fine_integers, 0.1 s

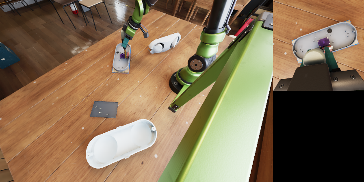R 442 68 147, 41 24 -88, 49 -87 0, 34. Camera 21 451 527, 30 -36 -88, -77 -64 0
44234,6838,14707,-28318,-7486,-7140,3435

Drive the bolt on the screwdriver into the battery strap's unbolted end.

44229,6844,14436,-28350,-7484,-7085,26
